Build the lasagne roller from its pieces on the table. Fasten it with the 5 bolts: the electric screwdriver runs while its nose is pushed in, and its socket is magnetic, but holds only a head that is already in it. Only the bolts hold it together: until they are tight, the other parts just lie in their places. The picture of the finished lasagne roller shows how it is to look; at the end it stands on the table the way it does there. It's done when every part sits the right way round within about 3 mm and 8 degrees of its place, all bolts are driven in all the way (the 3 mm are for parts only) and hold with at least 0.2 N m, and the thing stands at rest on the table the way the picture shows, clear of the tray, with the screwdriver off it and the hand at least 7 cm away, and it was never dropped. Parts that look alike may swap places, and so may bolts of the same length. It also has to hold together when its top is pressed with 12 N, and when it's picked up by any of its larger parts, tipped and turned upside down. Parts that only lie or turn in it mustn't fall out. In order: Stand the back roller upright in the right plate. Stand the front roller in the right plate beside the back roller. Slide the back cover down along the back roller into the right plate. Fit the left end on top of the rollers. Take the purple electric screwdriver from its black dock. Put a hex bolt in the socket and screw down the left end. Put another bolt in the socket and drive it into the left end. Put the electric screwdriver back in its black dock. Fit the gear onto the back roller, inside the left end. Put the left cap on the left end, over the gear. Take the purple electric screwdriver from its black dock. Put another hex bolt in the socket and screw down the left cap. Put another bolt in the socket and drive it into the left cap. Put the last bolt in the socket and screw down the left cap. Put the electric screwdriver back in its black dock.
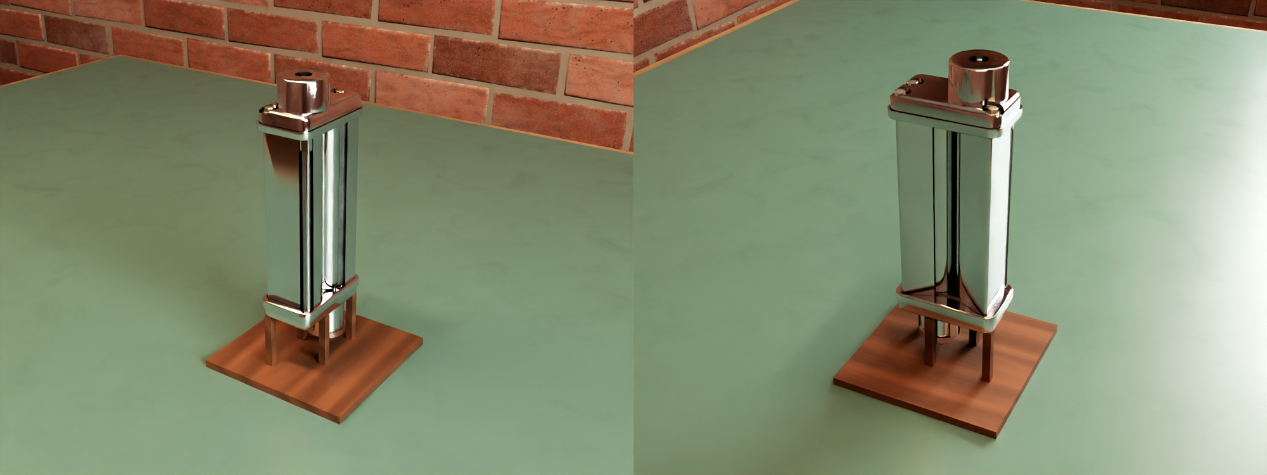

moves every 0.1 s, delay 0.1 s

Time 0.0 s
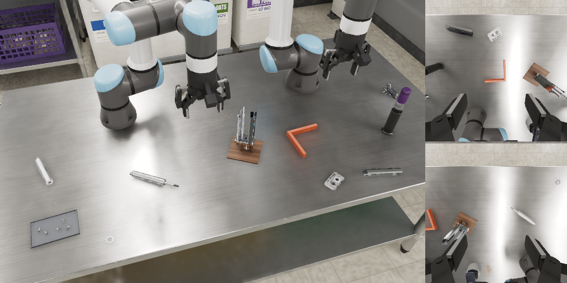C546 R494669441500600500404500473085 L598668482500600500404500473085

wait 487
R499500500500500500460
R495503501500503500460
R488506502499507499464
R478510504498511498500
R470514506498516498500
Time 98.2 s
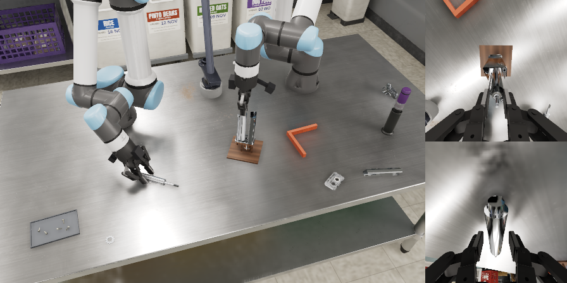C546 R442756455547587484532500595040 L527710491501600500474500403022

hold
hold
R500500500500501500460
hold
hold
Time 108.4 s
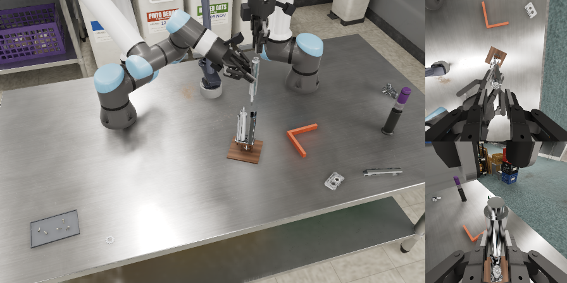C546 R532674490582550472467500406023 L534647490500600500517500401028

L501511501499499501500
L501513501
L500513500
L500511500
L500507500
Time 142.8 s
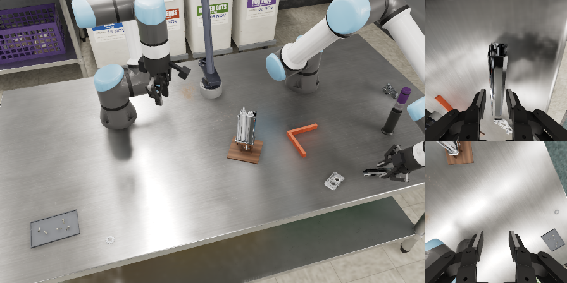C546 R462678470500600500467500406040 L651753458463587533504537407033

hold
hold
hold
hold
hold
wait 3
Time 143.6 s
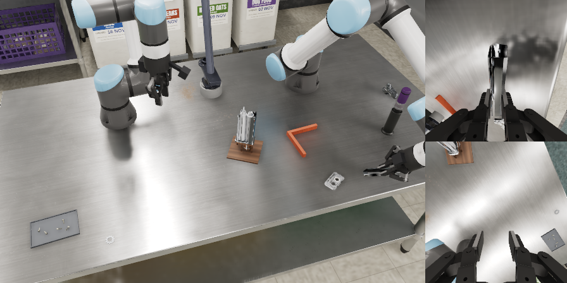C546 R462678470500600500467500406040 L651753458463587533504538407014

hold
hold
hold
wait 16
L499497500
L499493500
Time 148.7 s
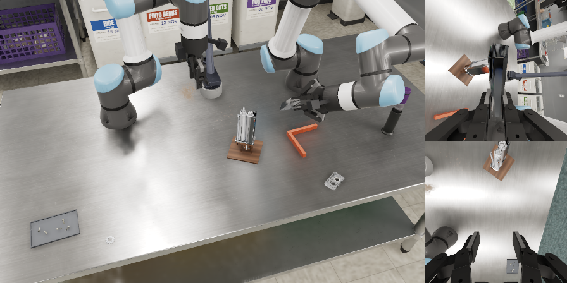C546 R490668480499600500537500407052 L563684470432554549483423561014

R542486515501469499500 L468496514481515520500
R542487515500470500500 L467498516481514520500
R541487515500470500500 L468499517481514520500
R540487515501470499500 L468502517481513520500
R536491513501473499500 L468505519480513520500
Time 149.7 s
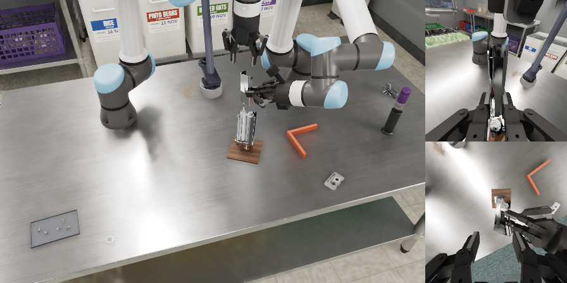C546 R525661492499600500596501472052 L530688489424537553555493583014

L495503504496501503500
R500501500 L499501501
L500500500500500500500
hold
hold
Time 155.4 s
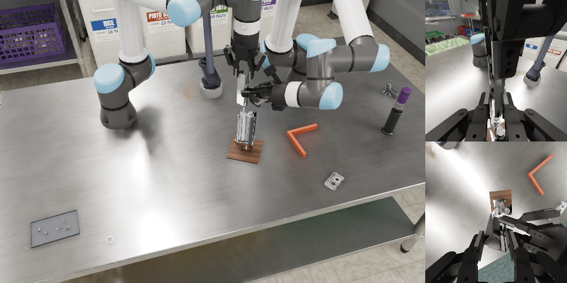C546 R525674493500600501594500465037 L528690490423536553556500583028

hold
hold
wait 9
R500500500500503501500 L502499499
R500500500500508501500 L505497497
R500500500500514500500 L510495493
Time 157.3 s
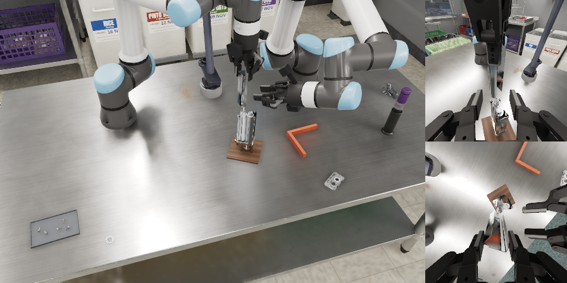C546 R525674493500600501566501425037 L540685482423538552556499583056

R500500500500530500500 L532516483504494485500
R499500500500530500500 L533526484505492480500
R499500500500527500500 L534532484505489476500
R500500500500523500500 L534535485504487474500
R500500500500516501500 L535536485503486473500
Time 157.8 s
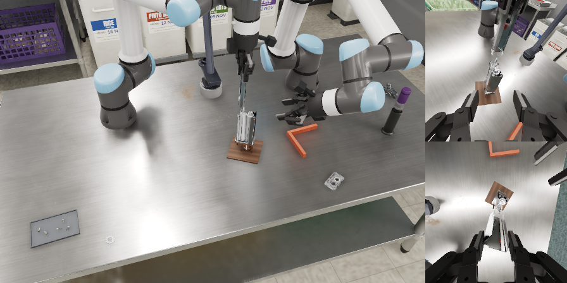C546 R525674493500600500518500402037 L558697473432558545538475589054

R499500500500510501500 L535537485502485474500
R499500500500505500500 L535537485501483474500
L535537485500482475500
L535537484499481475500
L535537484498480476500
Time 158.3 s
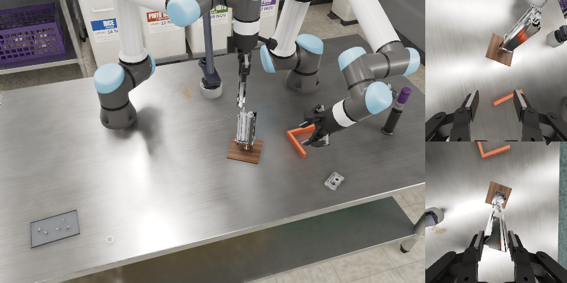C546 R525674493500600500505500400037 L578717465454583531495463593054

L535535485496480477500
L536535485495479478500
L535535485494478479500
L534535486493478480500
L531532487492480482500
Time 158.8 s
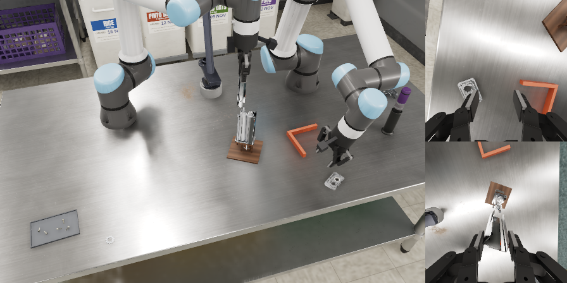C546 R525674493500600500505500400037 L597736456481597513448479583054

L526527489492483485500
L519519493494488489500
L512512495496492493500
L505506497497496496500
L501502499
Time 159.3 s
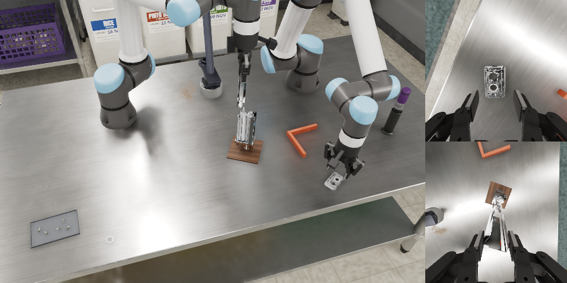C546 R525674493500600500505500400037 L608747452499600501427498569054

hold
hold
hold
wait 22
R501502500
R501505500500499499500
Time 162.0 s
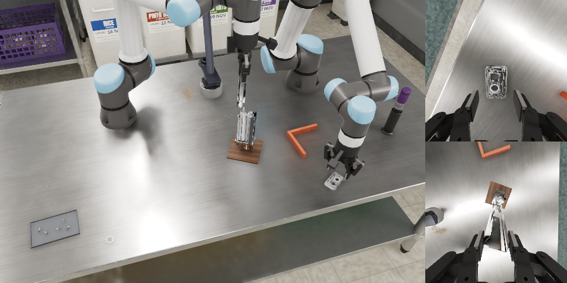C546 R525674493500600500505500400037 L608747452500600500427500569054

R501509500501498499500
R501510500
R501512500501499499500
R500512500
R500510499
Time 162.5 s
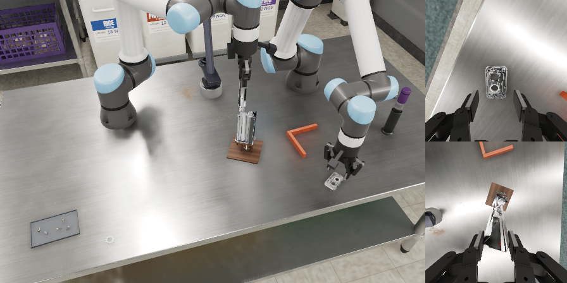C546 R525680493501600502508502400037 L608747452500600500427500569054

R500507500
R500505500
R500502500
R500501500
hold
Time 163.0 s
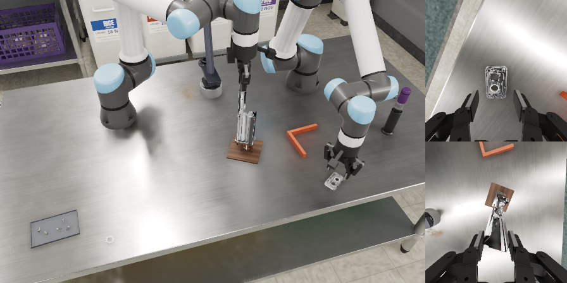C546 R525683493501600502508502400037 L608747452500600500427500569054

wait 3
R500501500
R500503500
R500504500
R500504500
R500504500
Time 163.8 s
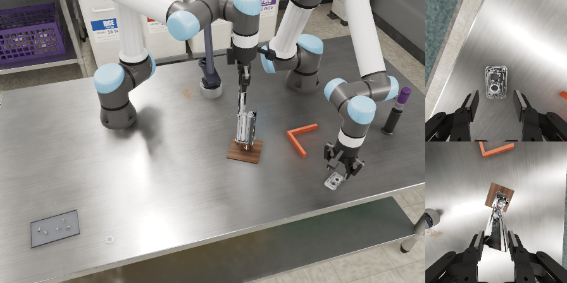C546 R525684493501600502508502400037 L608747452500600500427500569054

R500504500
R500504500
R500503500
R500502500
hold
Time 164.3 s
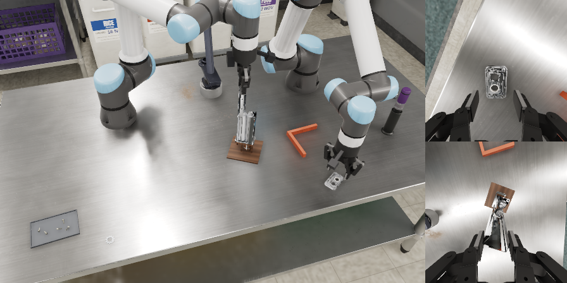C546 R525686493501600502508502400037 L608747452500600500427500569054

hold
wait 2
R500502500
R500504500
R500508500
R500512500
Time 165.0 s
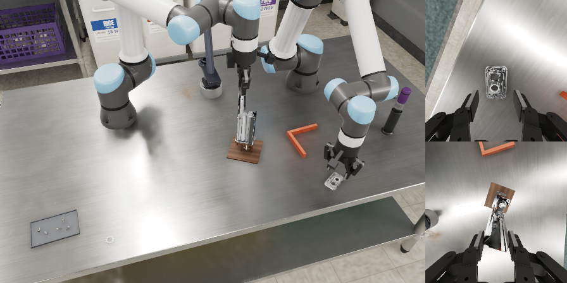C546 R525688493501600502508502400037 L608747452500600500427500569054

R500516500
R500518500
R500519500
R500519500
R500520501
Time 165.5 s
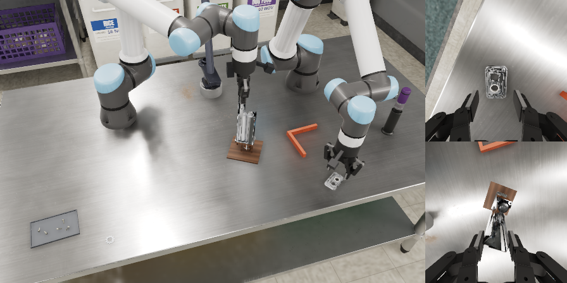C546 R525697493501600502508502400037 L608747452500600500427500569054

R500520501
R500520500
R500519500
R500518500
R500516500
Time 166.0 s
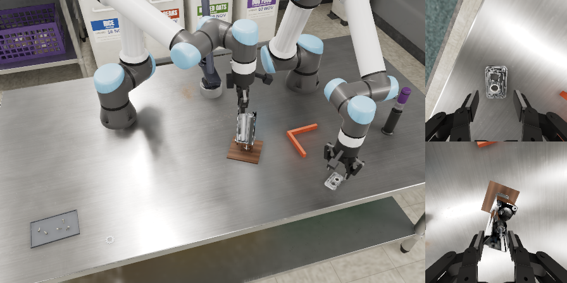C546 R525708493501600502508502400037 L608747452500600500427500569054

R500511500
R500507500
R500504500
hold
hold
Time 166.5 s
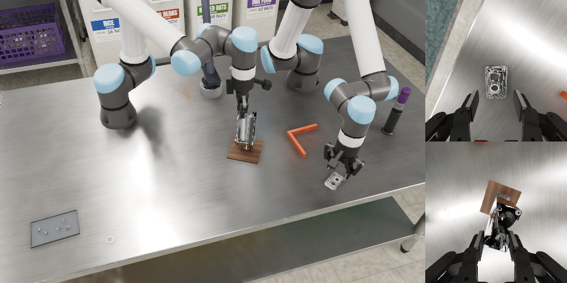C546 R525713493501600502508502400037 L608747452500600500427500569054

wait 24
R500502500
R500503500
R500504500
R500504500
R500505500
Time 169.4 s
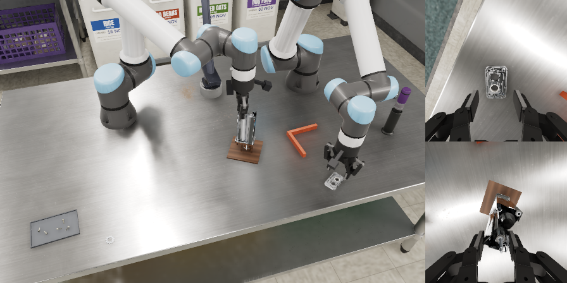C546 R525714493501600502508501400037 L608747452500600500427500569054

R500505500
R500505500
R500504500
R500500500
hold
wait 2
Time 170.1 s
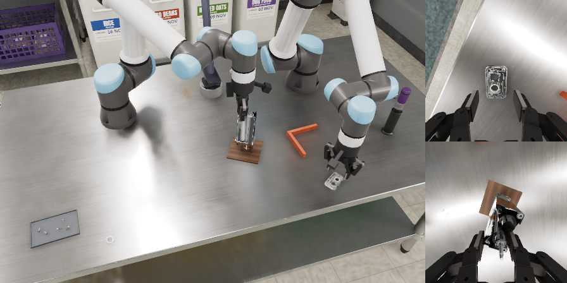C546 R525716493501600502508502400037 L608747452500600500427500569054

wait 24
R500500500500500500514
R500500500500499500511
hold
hold
hold
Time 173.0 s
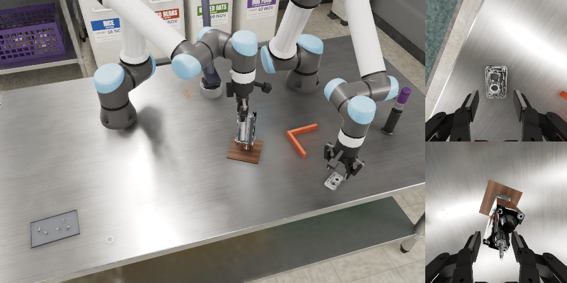C546 R525716493501600502508502400048 L608747452500600500427500569054

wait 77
L500501500
L500503500
L500506500
L500511500
L500514500
L500516500
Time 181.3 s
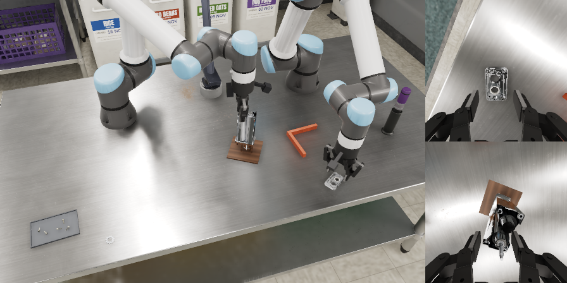C546 R525716493501600502508502400048 L608749452500600500427500569054

L500515500
L500512500
L500508500
L500505500
hold
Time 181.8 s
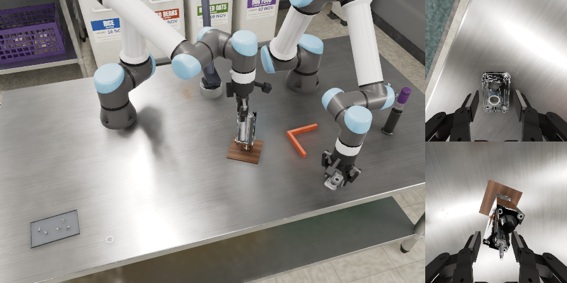C546 R525716493501600502508501400048 L608757452500600500427500569054

L500501500
hold
hold
L500500500500500500460
L500500500500500500460
L500500500500500500460
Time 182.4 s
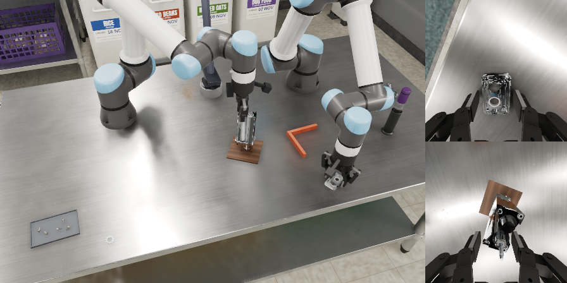C546 R525716493501600502508502400048 L608757452500600500427500569044

L500501500500500500490
L500500500500500500490
L500500500500500500490
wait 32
R500498500 L500498500
R499495500 L500495500
R499489500 L500487500
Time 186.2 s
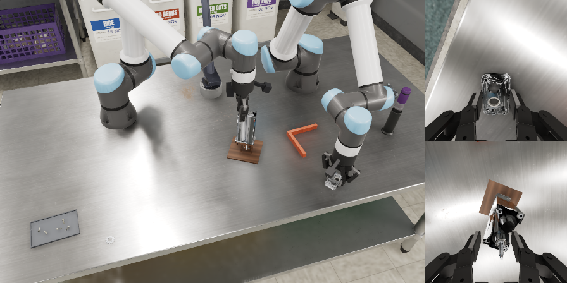C546 R525715493501600502508502400048 L608757452500600500427500569042

R500482500 L500478500
R500474499 L499468501
R499468499500501500460 L498462502500501500500
R495470497500505500500 L494458504500503500500
R489477494501509501500 L489458506501504500500
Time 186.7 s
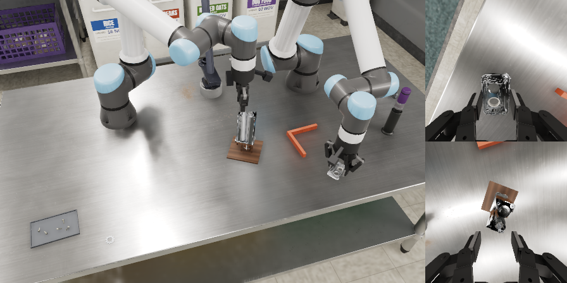C546 R525702492502600501507501400038 L607741452500600499428501569042

R481487489501515501500 L483457508501506500500
R473498485501522501500 L478459510501509500500
R467506482500527501500 L473462513500511500500
R463511481500529501500 L470464514500512500500
R461513480500531501500 L469466515501512500500
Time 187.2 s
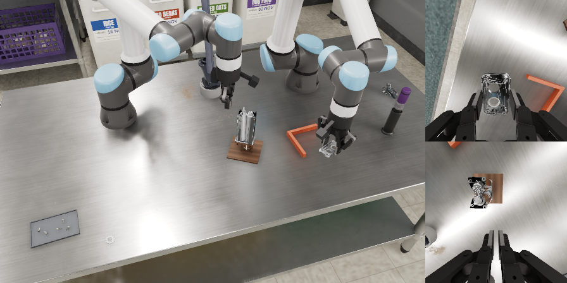C546 R511699485501600502469502405007 L596719458500600499440501580042

R460513480500532501500 L467468517501513500500
R461512480500531501500 L466470517501514501500
R461513480500531501500 L465471517501514501500
R462513479500532501500 L464474518501514500500
R461513479500532501500 L462476520500515500500
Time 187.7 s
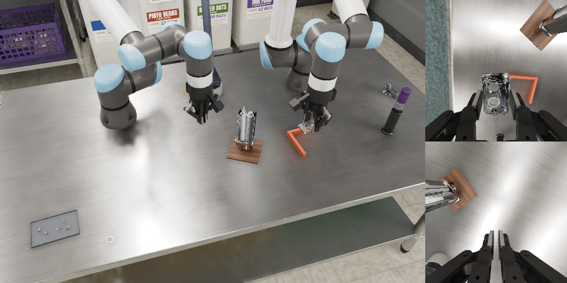C546 R490707474502600502421503439007 L578703467500600500462500592042

R461513480500531502500 L462478520500516501500
R461513480500531502500 L460481520501516501500
R461514479500531501500 L458484520501517500500
R462514479499531501500 L459486520500517500500
R461514479499531502500 L459491521500517501500
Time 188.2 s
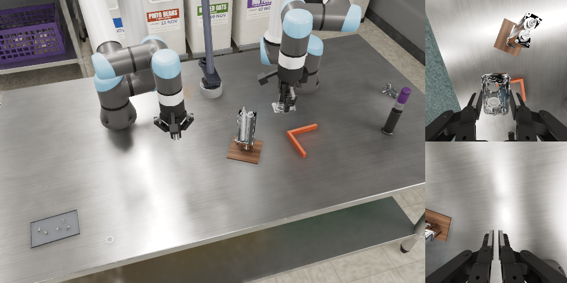C546 R468714463502600502400502495007 L556692478501600500492500600042

R461513480500531501500 L458497521501517501500
R461513479500532501500 L460506520501516500500
R462513479500531501500 L465513518500514500500
R462513479500531501500 L473518514500511501500
R461513480500531501500 L481519510500507501500
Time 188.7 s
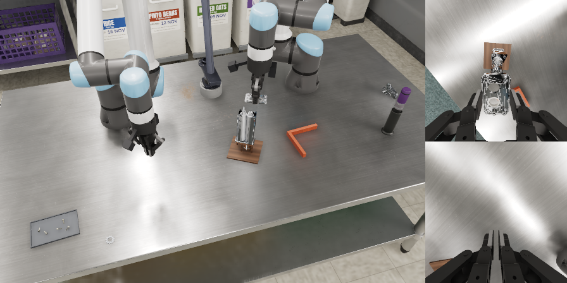C546 R447721451502600502415501552007 L535694489501600500521500598042

R461513479499531502500 L489515505500504501500
R461514478499531502500 L496510502
R461514478500531501500 L499505501
R461513479500532501500
R461513479500532501500 L500500500
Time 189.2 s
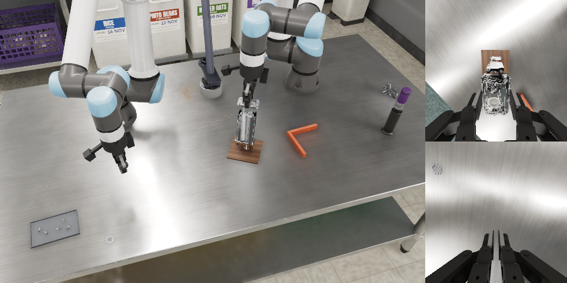C546 R425729440501600502459499591007 L531700491500600500526500596042

R461513479499531501500
R462513479499531501500
R461513479500531501500
R461514479500531501500
R461514478500531502500
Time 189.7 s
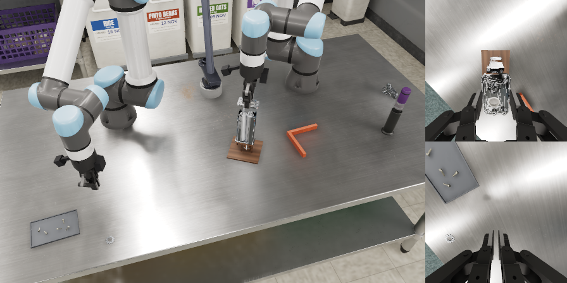C546 R404736429501600501518499598007 L531700491500600500526500597042

R461513479500531502500
R462513479499531501500
R462514479499532501500
R462513479499531501500
R461513479499531501500
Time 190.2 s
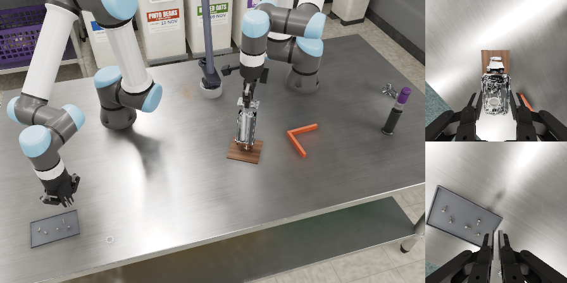C546 R383743418501600501571499571007 L531700491500600500526500597042

R462514479499531501500
R466513481500528501500
R470510484500524500500
R477507488499519500500
R484505492499513501500
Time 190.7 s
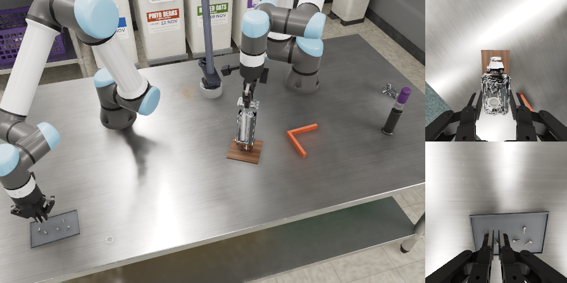C546 R364750408501600501597499526007 L531700491500600500526500597042

R491502496499506501500
hold
R500500499500500500500
hold
hold
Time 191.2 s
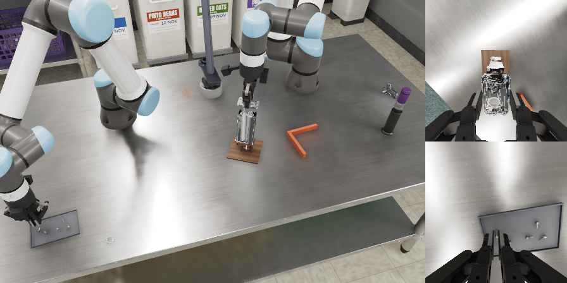C546 R361751406500600500599500517007 L531700491500600500526500597042

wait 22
L500501500
L500503500
L500505500
L499507499501501500500
L499509499
